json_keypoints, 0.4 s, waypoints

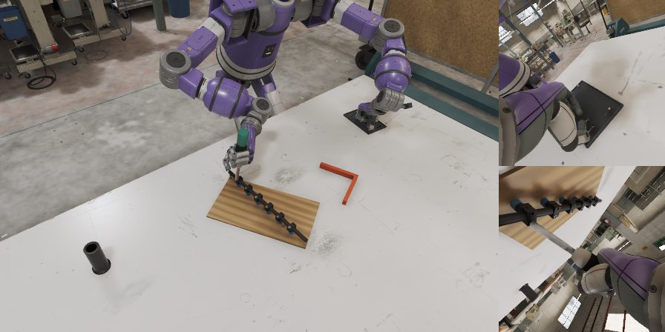R 504 -485 929, 0 -100 -3, 98 0 -22, 0, tips 35 64 103, 20 37 69, 6 36 67, -9 34 62. L 470 176 769, -2 1 -100, 94 -35 -3, 3, tips 17 -34 106, 18 -61 108, 6 -44 74, -10 -40 66. Base. Camera 1149 -800 1596, -61 39 -69, 53 85 1
{"right": {"points": [505.0, -365.2, 932.1, 494.7, -485.2, 930.7, 514.2, -485.1, 926.4], "thumb": [35.3, 63.7, 102.7], "index": [20.0, 37.3, 68.6], "middle": [5.9, 35.8, 67.3], "ring": [-9.0, 33.7, 61.8]}, "left": {"points": [473.3, 175.0, 889.2, 481.4, 172.3, 769.0, 459.4, 180.5, 769.6], "thumb": [17.3, -33.8, 106.4], "index": [18.3, -60.5, 107.8], "middle": [6.5, -43.9, 73.7], "ring": [-10.2, -40.0, 66.1]}, "base": [0.0, 0.0, 0.000]}

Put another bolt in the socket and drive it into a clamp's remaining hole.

{"right": {"points": [531.9, -362.3, 924.5, 521.7, -482.2, 928.4, 540.0, -482.3, 920.2], "thumb": [34.2, 64.5, 102.0], "index": [21.0, 46.3, 56.6], "middle": [5.9, 44.8, 60.3], "ring": [-10.1, 42.8, 51.9]}, "left": {"points": [473.9, 176.8, 879.9, 481.9, 174.1, 759.7, 460.3, 182.2, 760.3], "thumb": [17.4, -34.4, 106.6], "index": [18.2, -59.8, 107.8], "middle": [6.4, -44.1, 73.4], "ring": [-10.2, -40.3, 65.9]}, "base": [0.1, 0.2, 0.000]}
